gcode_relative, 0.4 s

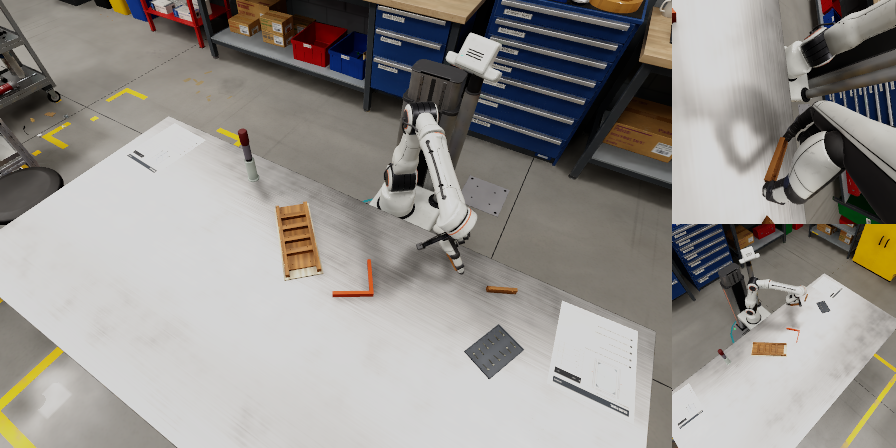R 366 328 812, -1 47 -88, -77 -57 -29, 59, tips 22 10 177, 22 117 178, 9 64 89, -15 61 80, -31 59 72. Base. Camera 1155 350 1847, -53 -32 -78, -52 86 0

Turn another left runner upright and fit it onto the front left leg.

G91 G1 X0.2 Y-0.4 Z-2.4 A7.0 B11.1 C-8.8 S44.5
